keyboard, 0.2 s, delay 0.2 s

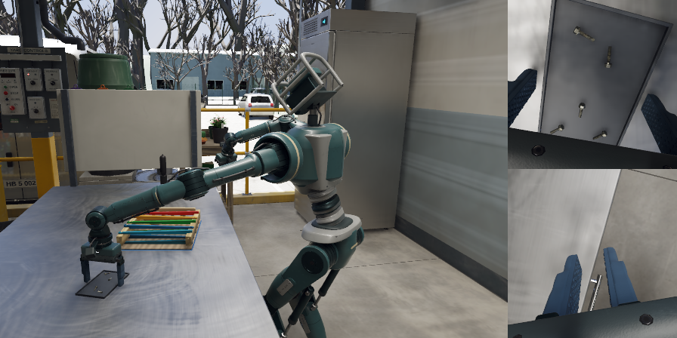R -162 470 1922, -23 93 30, 77 -1 64, 24. L -467 611 1061, -1 100 0, -98 -1 18, 107. Base. Camera 1387, 0 22 97, 100 -1 0

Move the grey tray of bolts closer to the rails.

L> s1 x43
